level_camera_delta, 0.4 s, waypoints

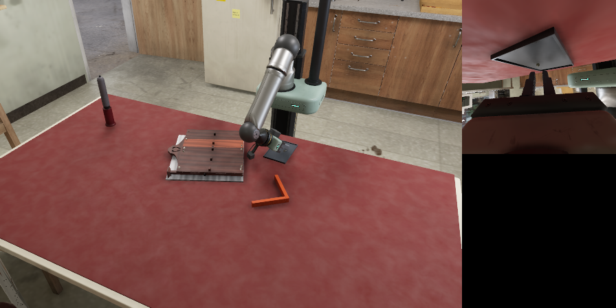R 221 822 1206, 68 57 46, -56 0 83, 14. Base. Camera 1616, 0 58 81, 100 0 0

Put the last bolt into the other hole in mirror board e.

R500506500501500499500 B500500500
